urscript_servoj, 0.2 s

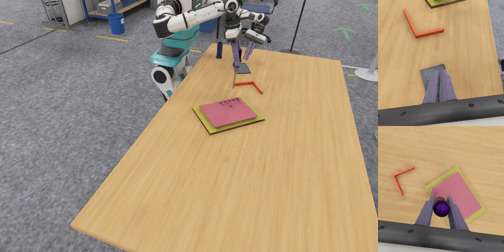R joints 96 72 -79 98 88 -93 26, 496 -413 259, 26 1 -97, 0 -100 -1, 32. L joints 62 25 -64 76 95 -82 -29, 484 21 93, -21 -54 -81, -91 -20 37, 8. Torso joints 343. Base. Camera 647 -1538 783, -26 72 -64, 94 34 0
servoj([1.6784, 1.2548, -1.3798, 1.7169, 1.5338, -1.6203, 0.4554]) # right
rq_move(191) # right
servoj([1.0874, 0.4314, -1.1142, 1.3204, 1.6633, -1.4385, -0.5030]) # left
rq_move(239) # left
set_torso([0.343])
set_base([0.000, 0.000, 0.0000])

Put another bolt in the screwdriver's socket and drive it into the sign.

servoj([1.6682, 1.2879, -1.3733, 1.6920, 1.5323, -1.6166, 0.3982]) # right
rq_move(255) # right
servoj([1.1002, 0.4325, -1.1303, 1.3552, 1.6258, -1.4520, -0.6137]) # left
rq_move(237) # left
set_base([0.000, 0.000, -0.0002])
